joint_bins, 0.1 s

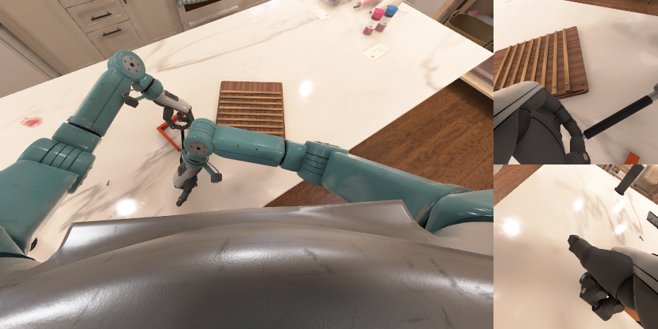R joints 49 -5 -75 86 56 -77 -20, 279 146 20, -12 -18 -98, -22 96 -15, 0, tips 65 95 79, 22 38 60, 5 36 57. L joints 53 28 -40 71 75 -93 -44, 486 200 51, -36 13 -92, -22 95 22, 0, tips 17 -39 106, 19 -51 108, 6 -45 63. Torso joints 280. Base. Head -4 68. Camera 136 -4 549, 37 -3 -93, -7 -100 0

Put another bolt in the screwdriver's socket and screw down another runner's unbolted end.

128 128 128 128 128 128 128 0 128 128 128 128 128 128 128 128 128 128 127 128 125 129 128 126 0 128 128 128 128 128 128 128 128 128 128 128 128 128 128 128
